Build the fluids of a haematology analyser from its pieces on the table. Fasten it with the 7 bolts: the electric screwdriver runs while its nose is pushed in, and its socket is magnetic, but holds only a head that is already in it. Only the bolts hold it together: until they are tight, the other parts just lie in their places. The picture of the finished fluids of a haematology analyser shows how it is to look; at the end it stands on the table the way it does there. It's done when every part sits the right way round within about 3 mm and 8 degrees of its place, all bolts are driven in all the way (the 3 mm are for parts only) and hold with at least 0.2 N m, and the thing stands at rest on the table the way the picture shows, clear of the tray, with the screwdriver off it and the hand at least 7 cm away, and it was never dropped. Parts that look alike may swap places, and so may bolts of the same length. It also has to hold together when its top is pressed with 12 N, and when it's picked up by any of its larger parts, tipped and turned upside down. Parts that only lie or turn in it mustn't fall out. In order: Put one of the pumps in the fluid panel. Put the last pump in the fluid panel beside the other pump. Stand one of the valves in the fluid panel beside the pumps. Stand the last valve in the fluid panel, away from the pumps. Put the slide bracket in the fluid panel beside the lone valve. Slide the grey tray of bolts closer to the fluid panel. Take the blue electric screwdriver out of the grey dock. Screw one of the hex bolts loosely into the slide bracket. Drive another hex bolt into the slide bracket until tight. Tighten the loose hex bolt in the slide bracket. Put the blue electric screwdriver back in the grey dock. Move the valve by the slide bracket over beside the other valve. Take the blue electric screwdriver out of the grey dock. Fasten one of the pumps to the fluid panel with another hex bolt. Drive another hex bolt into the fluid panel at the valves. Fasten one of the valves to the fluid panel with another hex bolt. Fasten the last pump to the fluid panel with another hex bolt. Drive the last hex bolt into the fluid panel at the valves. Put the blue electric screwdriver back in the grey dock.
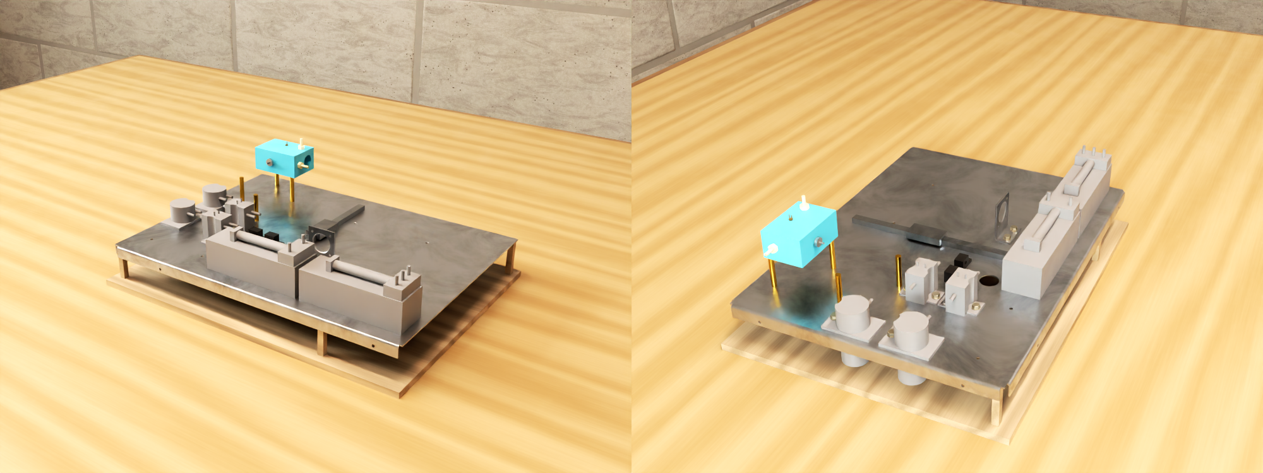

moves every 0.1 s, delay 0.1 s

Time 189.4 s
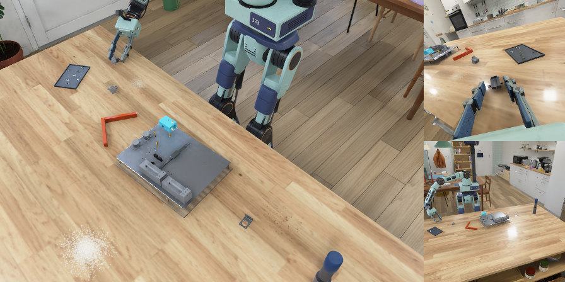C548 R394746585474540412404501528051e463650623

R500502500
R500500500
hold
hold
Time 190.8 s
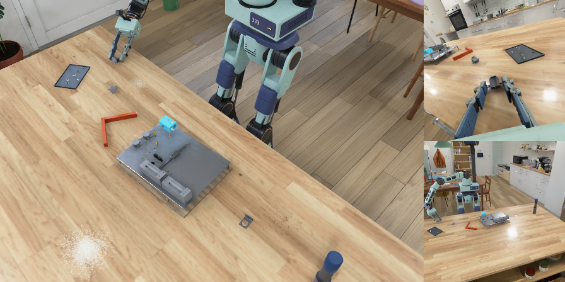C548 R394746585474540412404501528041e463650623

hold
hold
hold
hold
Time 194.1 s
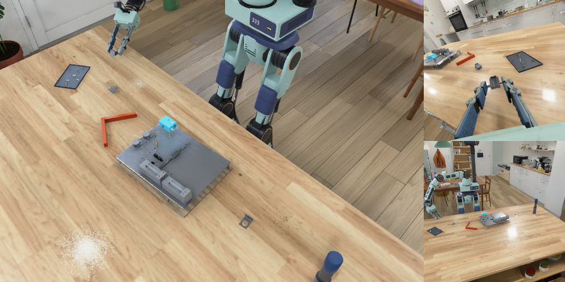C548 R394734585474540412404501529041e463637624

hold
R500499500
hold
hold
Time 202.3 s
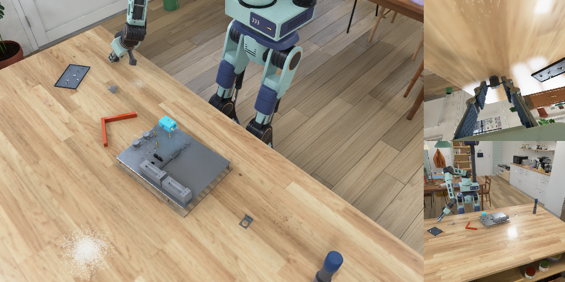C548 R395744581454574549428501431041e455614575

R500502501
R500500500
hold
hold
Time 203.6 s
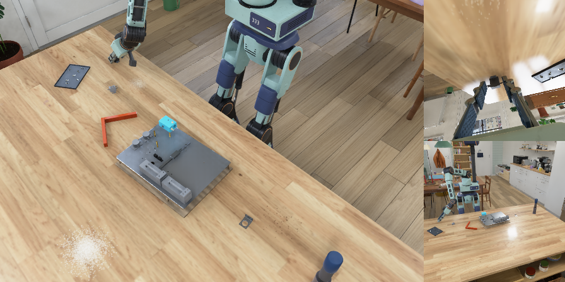C548 R395744582454574549428501431055e455614575

hold
hold
hold
hold
hold
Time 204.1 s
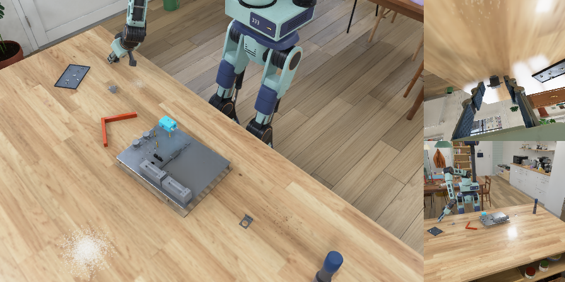C548 R395744582454574549428501431054e455613575

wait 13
R501498499
R502495497
R505490494
R509485491
R511479488499499500500
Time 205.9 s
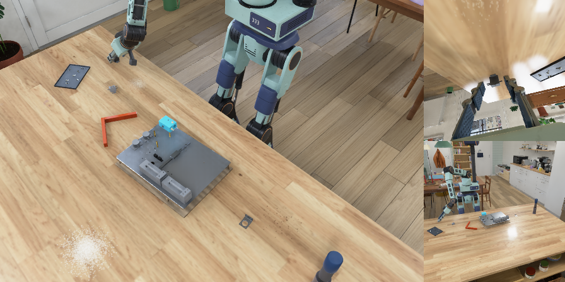C548 R396741580454574549428501431054e457609574

R511472486498496500500
R506472489495490501497
R498480497492482502500e514470526
R494487502491477502500
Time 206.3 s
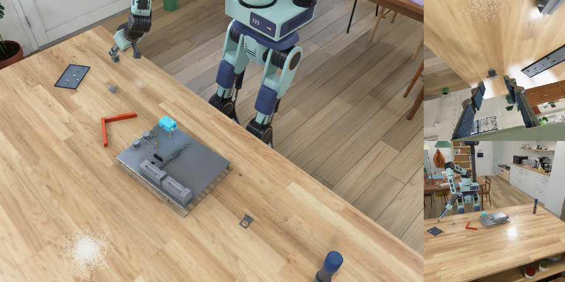C548 R400730575448576539436496423051e462596578

R494490503491474500500
R494491502493472499495e514487550
R494492503495472498500
R494495504497472496500
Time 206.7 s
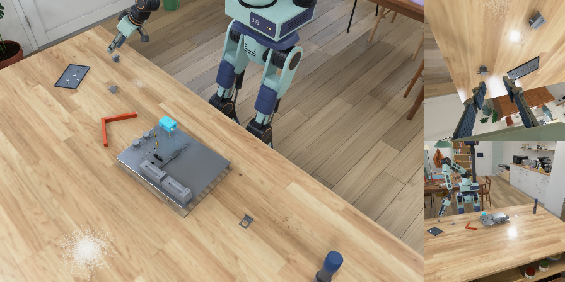C548 R397725576438578508470486406046e468590597

R493496504499472495500
R494497504501473494495
R494498504503473493500
R494499504505474491500
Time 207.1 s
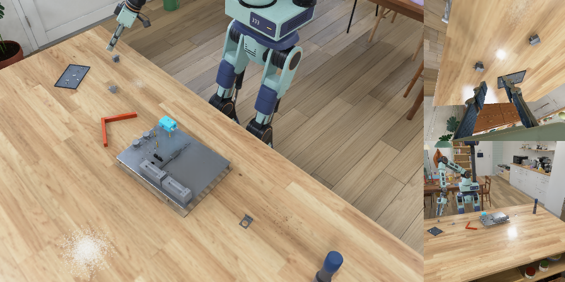C548 R394723577447583484510487401041e472589608

R495501504507476490500
R495502503509477489497
R495503503511478487500
R494504503512480486500
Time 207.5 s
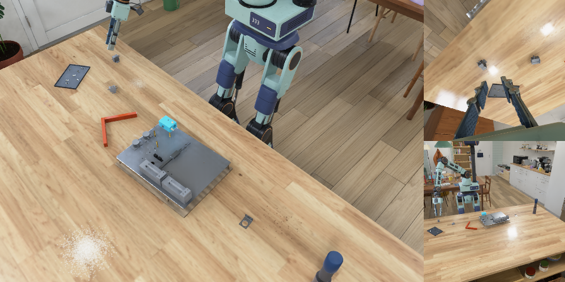C548 R392724579469592478544494410038e468591602

R495505503514482486500
R496505504513485487500
R497506502512488489500
R498506502509492492500
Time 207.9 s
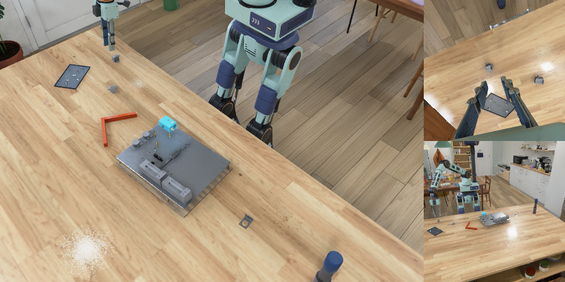C548 R390726580493599491565498424038e461600589

R499504501506496495500
R499502501504498498500
R500501500
hold
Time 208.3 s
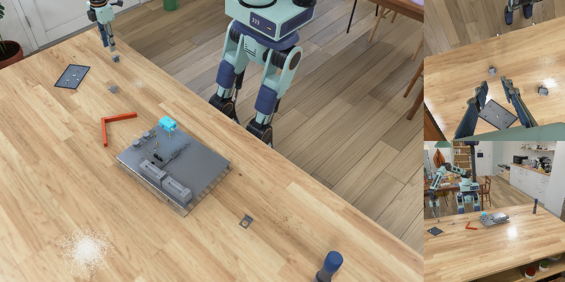C548 R389727580500600499570500429038e459603585

R500500500500500500500
hold
R500500500
hold
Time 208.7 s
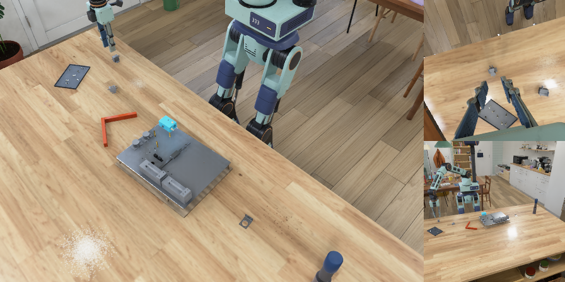C548 R389727580500600499570500429038e459603585

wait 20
R500500500500500500503
R500503500500500500503
R500507500500500500494
R500514501
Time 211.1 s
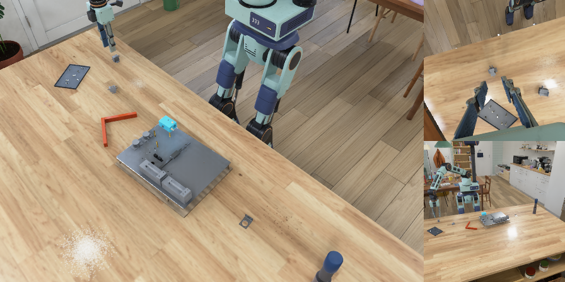C548 R389728581500600499570500429036e459604585

R501521501
R501526501
R500525502500499500494
R500521502
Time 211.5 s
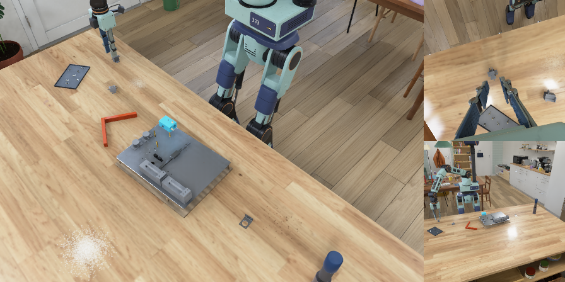C548 R390737581500600499570499429029e456611585

R500515501
R500510500
R500507500
R500504500
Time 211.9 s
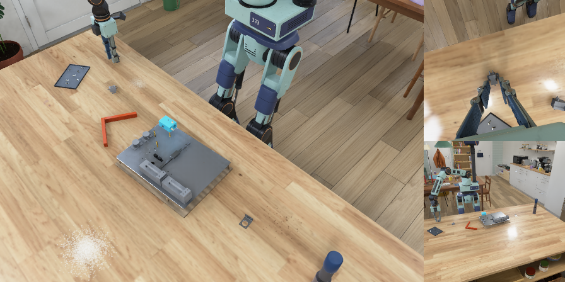C548 R390744581500600499571499429026e455615585

hold
hold
R500500500500500500474
hold
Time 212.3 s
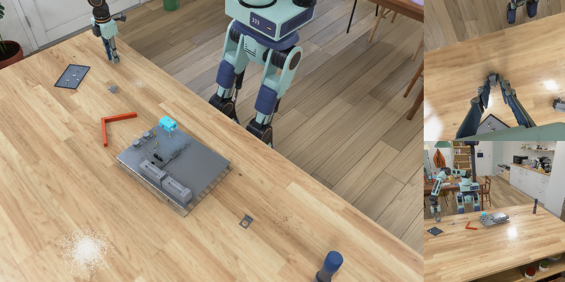C548 R390744581500600499571499429024e455615585

hold
hold
hold
hold
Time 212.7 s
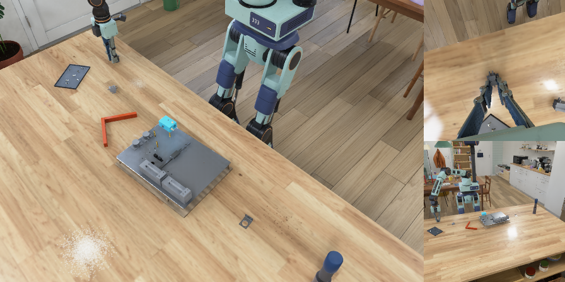C548 R390744582500600499571499429015e455615585

hold
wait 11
R500498499
R500495499
R500488500
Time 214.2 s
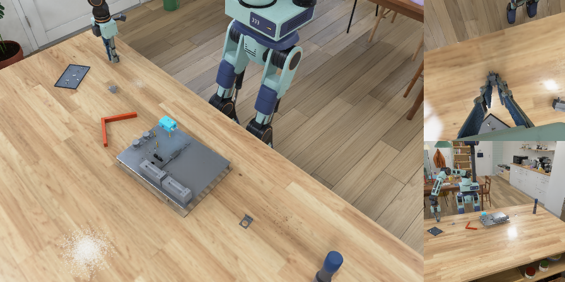C548 R390743581500600499571499429015e455614585

R500482501
R500478501
R500479500
R500484499
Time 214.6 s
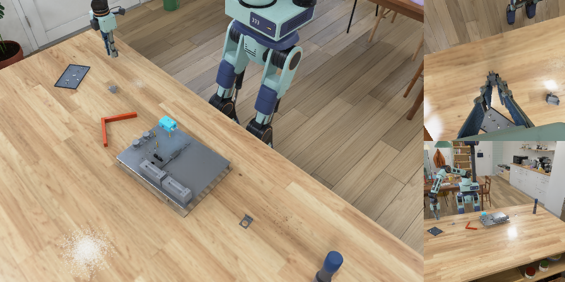C548 R390735581500600499571500429015e457608585

R500489499
R500495500
hold
hold
